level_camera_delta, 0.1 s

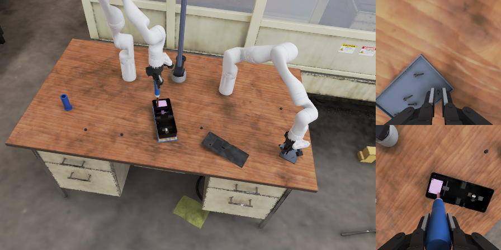R -108 1137 1177, 0 100 0, 46 0 -89, 30. L 625 1347 893, 0 100 0, -97 0 -26, 11. Camera 2151, 4 79 62, 100 -5 0

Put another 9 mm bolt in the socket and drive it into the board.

R499504500500500500490 L500500500
